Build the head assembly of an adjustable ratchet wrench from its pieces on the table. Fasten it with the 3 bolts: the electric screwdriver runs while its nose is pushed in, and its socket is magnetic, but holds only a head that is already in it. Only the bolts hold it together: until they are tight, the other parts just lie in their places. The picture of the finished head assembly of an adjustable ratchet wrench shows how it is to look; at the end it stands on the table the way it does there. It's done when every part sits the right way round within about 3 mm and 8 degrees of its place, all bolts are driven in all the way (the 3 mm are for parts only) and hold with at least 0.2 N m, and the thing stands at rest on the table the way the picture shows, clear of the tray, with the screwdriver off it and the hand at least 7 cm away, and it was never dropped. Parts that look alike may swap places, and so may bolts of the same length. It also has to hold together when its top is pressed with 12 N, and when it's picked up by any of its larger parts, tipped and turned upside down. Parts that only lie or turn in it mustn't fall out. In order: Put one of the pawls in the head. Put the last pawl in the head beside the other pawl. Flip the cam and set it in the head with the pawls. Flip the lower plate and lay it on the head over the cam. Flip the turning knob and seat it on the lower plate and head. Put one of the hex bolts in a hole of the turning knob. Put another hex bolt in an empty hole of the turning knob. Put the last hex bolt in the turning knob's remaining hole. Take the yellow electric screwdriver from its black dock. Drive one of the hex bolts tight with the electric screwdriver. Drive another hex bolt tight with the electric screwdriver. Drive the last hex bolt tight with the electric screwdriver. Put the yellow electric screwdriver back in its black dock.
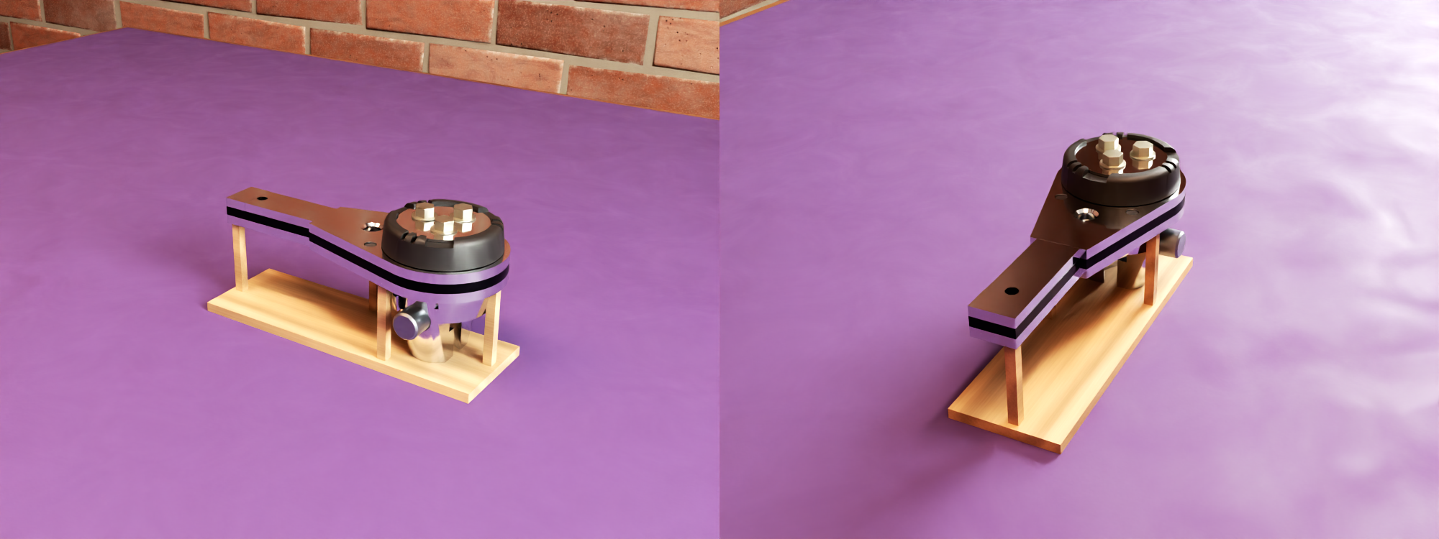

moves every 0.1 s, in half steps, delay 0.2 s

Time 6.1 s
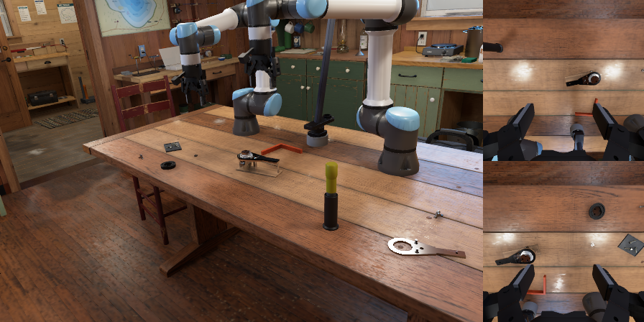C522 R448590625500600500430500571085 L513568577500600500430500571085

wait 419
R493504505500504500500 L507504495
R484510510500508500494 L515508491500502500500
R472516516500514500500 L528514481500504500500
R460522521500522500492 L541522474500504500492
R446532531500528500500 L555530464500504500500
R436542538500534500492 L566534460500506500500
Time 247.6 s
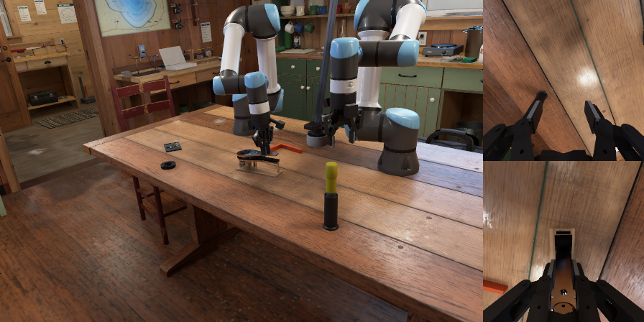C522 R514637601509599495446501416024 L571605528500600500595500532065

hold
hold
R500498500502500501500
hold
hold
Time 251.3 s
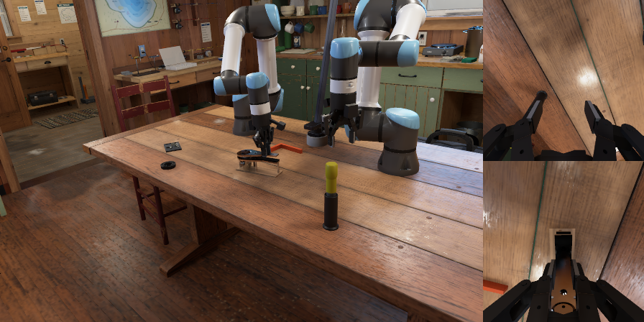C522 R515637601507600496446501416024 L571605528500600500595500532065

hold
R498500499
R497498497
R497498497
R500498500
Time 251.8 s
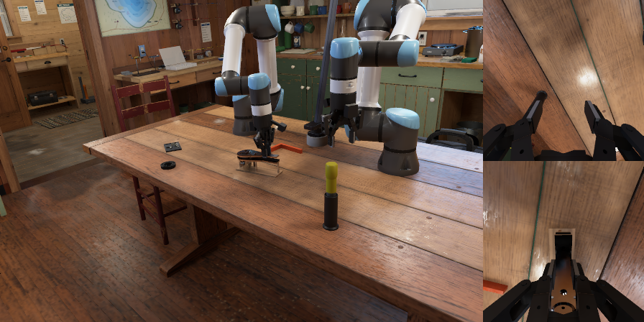C522 R514638601506600497446501416024 L571605528500600500595500532065

R500498503
R502500504
R503500503
hold
R500498503
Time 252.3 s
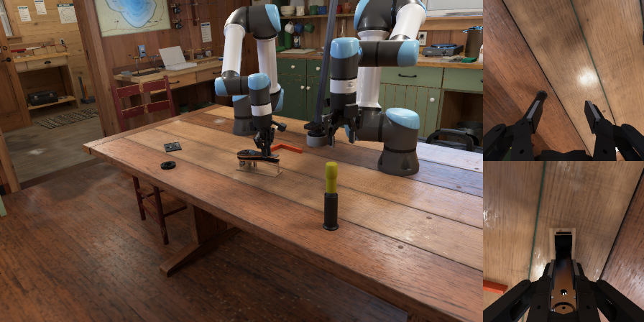C522 R515638601506600497446501416024 L571605528500600500595500532065

R500500500
hold
R500500497
hold
hold
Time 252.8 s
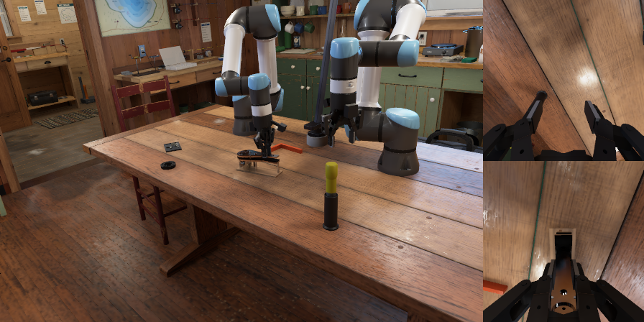C522 R515638601506600497446501416024 L571605528500600500595500532065

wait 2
R500500500
hold
R499500502
hold
R499500502502500501500
R499502502
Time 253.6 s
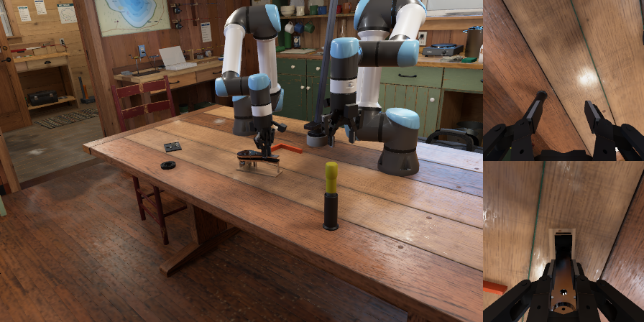C522 R515639601505600497446500416024 L571605528500600500595500532065

R499502502502500504500
R500504500503500505500
R500504500
R500502500502500504500
hold
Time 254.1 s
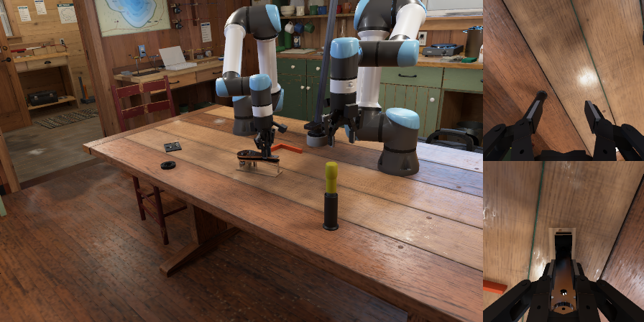C522 R515639601503600499446501416024 L571605528500600500595500532065

hold
hold
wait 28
R499500502
R500502500
R500504500
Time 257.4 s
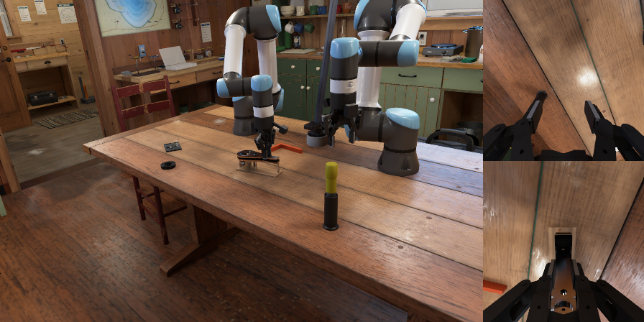C522 R515640601502600499446500416024 L571605528500600500595500532065

R498504499
hold
hold
hold
hold
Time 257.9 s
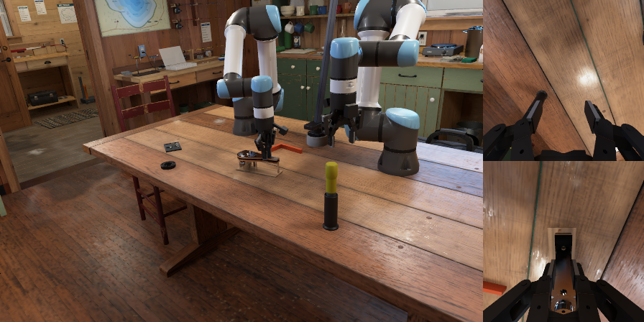C522 R515640601502600499446500416024 L571605528500600500595500532065

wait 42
R499500502500500503514
R499500502500500503511
R500500500500498500500
hold
R500500500500500500500
hold
hold
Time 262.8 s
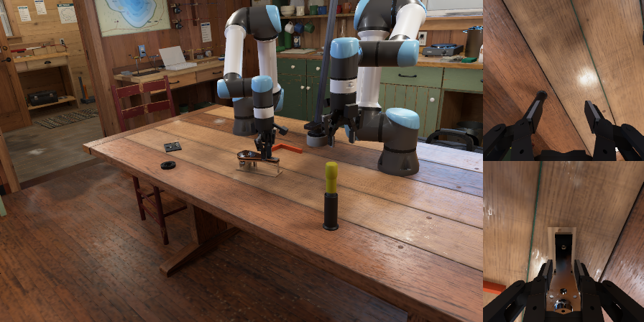C522 R515640601501600499446500416035 L571605528500600500595500532065

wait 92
R500498500
R500492500
R500484500
R500474500
R499464502
R489458501500502500500
R476458498500504500505
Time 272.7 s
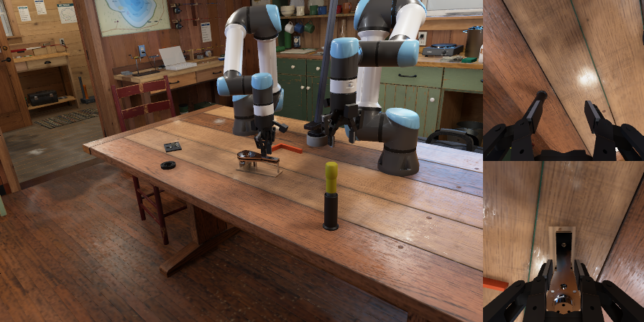C522 R515637601501600499446500416035 L571605528500600500595500532065

R458468497500508500500
R441482496500510500509
R423496497503514500500
R410508499503516500507
R403512502500516500500
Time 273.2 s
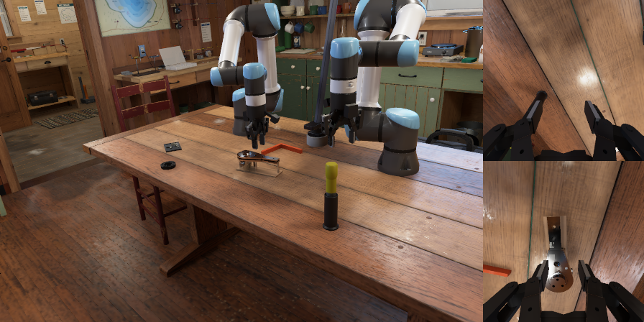C522 R506628600501600499442500419046 L571605528500600500595500532065

R404510504499516502507
R401512507500518503500
R399516513502518501506
R404516517502518501500
R401516523500518503507
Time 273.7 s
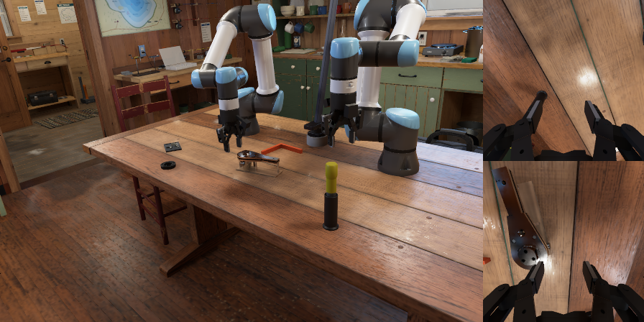C522 R479630601501600499429500429060 L571605528500600500595500532065

R400514527499518502500
R405514531500518500505
R407516535502518501500
R407516538502518501500
R410514541500518503500
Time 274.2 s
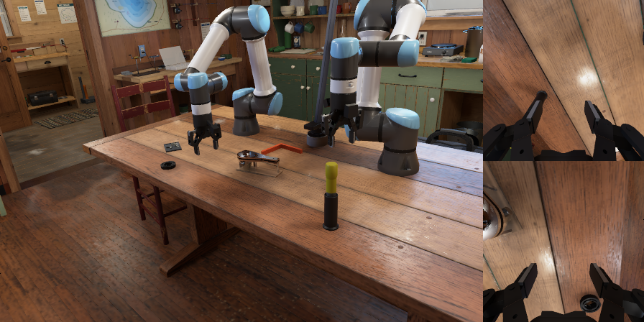C522 R453635608501600499418501442078 L571605528500600500595500532065

R411514546500518503504
R413514550502518501500
R417516551502518501500
R420516554502518501500
R430518551502516501500
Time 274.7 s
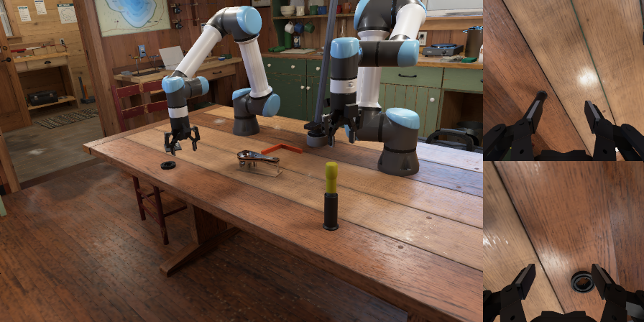C522 R428639620501600500410501457082 L571605528500600500595500532065

R441522545502514501500
R451526538500510503500
R466532529499506502500
R479536519500504500500
R491534508
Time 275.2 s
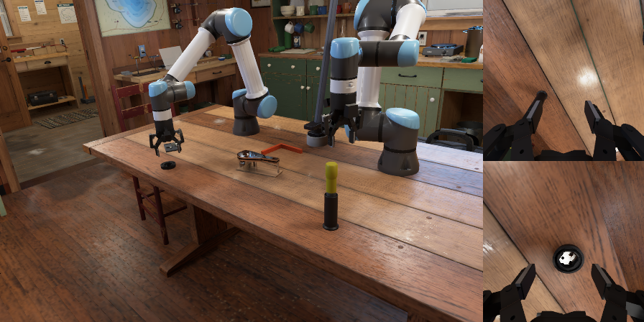C522 R410644633500600500404501470082 L571605528500600500595500532065

R497528500
R501518498
R502510501
R500504500
R500502500
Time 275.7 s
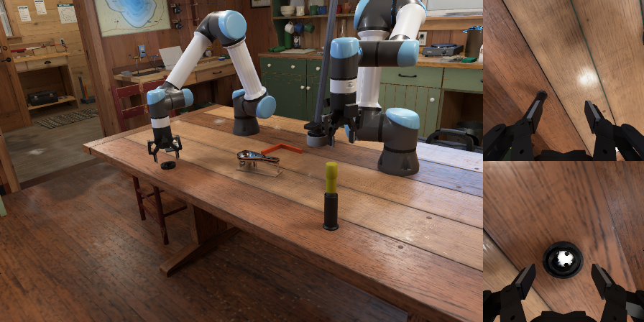C522 R407652636501600500404501472083 L570605528500600500595500532065

hold
hold
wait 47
R500502500
R500506500
R500512500500502500500
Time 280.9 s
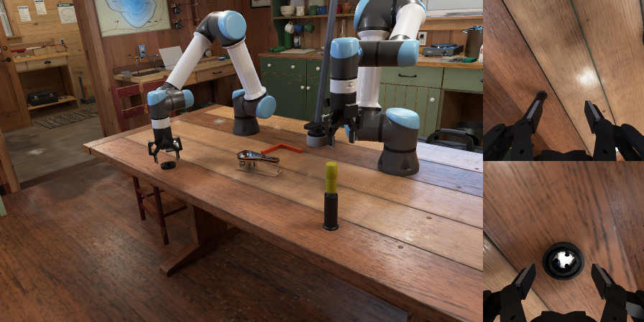C522 R407653636500600500404500472083 L571605528500600500595500532065

R500514500
R500516500
R500514500
R500510500
R498506499
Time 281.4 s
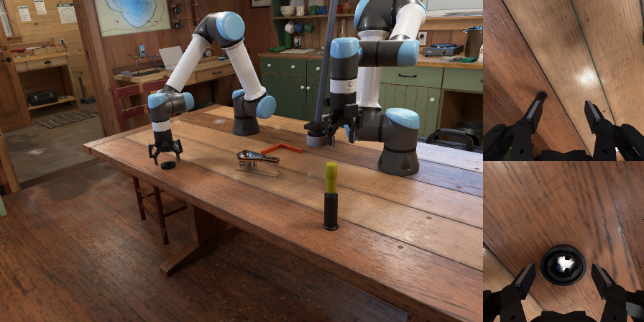C522 R407657636501600500404501473082 L571605528500600500595500532065

hold
R500500500
R500498500500500500468
hold
R500500500
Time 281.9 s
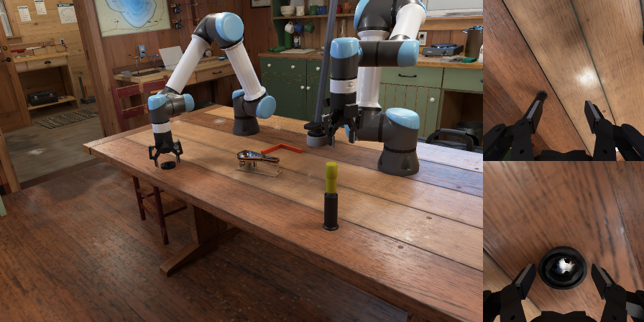C522 R407658636501600500404501473083 L571605528500600500595500532065

hold
hold
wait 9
R500498500 L497500500499500502500
R500492500 L487502503496504502500
R500482500 L472506506492508504500
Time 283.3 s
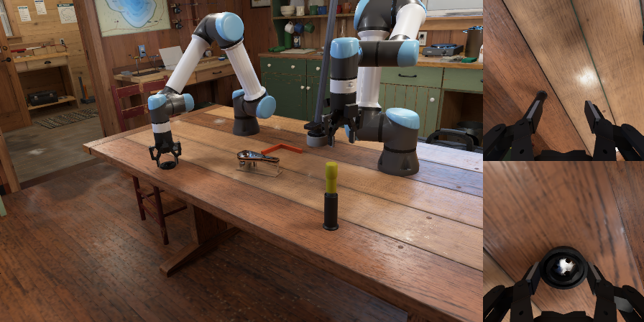C522 R407657636501600500404501473066 L570605528500600500595500532065

R500470500 L456512510488514508500
R503460500 L439516518481520513500
R507452498500500497500 L423518525476526517500
R514452499502500491500 L414516533474530520507
R525458497505500484500 L408514541474532523500
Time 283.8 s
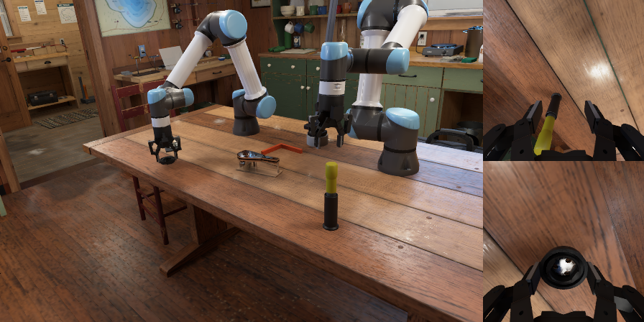C522 R407650636500600500404500473066 L559608531492599489598510519065

R539468496509500474500 L408512547474532523500
R556480494510500462500 L407512551474534525500
R569490494512502453500 L409510555474532525500
R581496496514504447500 L413510563477532525500
R585494497516506446500 L421508569479530526507
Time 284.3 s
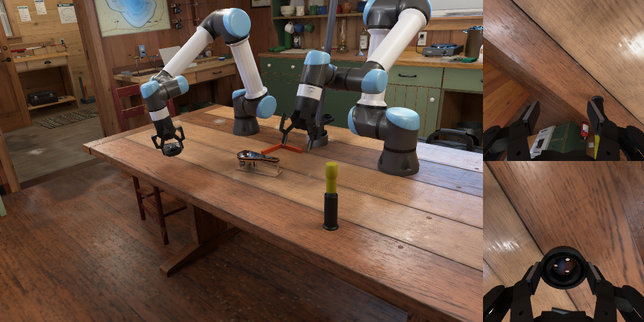C522 R418641635523597506406524474066 L534612542467590472594529486072

R585490494517506444500 L425506576480530528500
R583484493520508444500 L429504581480530528500
R582480491523512444500 L433504582480530528500
R578474489521514445500 L438502583483530527500
R577472488523514446500 L441504586483530527500
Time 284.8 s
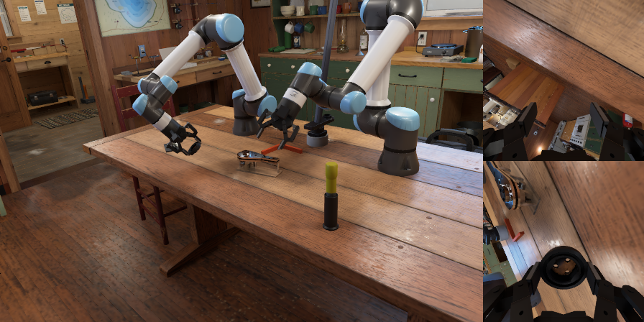C522 R441638633566573517428568487066 L514613563441574468578543454079

R573466487524516448500 L448502589483530530504
R567462485529518449500 L456502593486530530500
R563458479530518450500 L459502598486530530500
R557458477531518453500 L463500599485528531500
R553460473532518454500 L469498601488528531500
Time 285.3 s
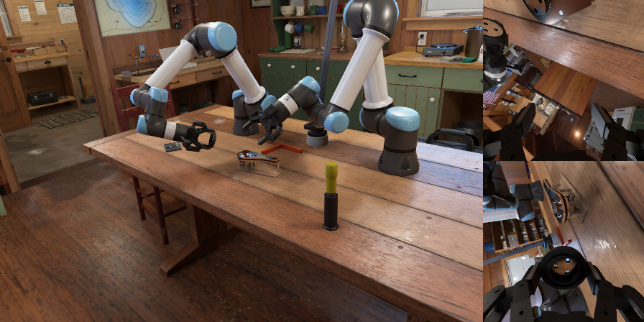C522 R461629629593531517466593514066 L500614587417552477550550429083

R547462471532520457500 L475498601489528532500
R541464472530518463500 L481498593490526531500
R532472477525514469500 L488498578493522525500
R522480482519510477500 L492498558495516519500
R514486489514508483500 L494498539496512515500
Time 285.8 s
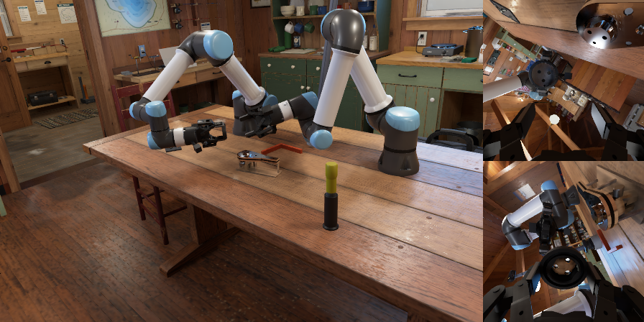C522 R474618622600493505505590543066 L493614613404526494519550416083

R507492495508504491500 L498500522498508509500
R501498498504502495500 L499500507
hold
R500500500
hold
